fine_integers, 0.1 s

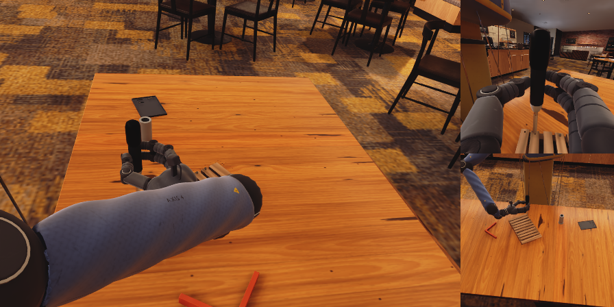R 479 -280 180, -27 96 0, 96 27 0, 23, tips 0 -22 176, 15 23 178, -15 23 177. Base. Camera 275 -962 708, 46 67 -58, 86 -50 10
47873,-27980,17961,-10088,-13253,-10058,2278,0,-2215,17649,1517,2299,17788,-1517,2327,17745,0,0,0

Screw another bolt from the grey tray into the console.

47640,-28037,17927,-10086,-13240,-10069,790,0,65,16660,1517,325,17088,-1517,545,17092,-1,-1,1
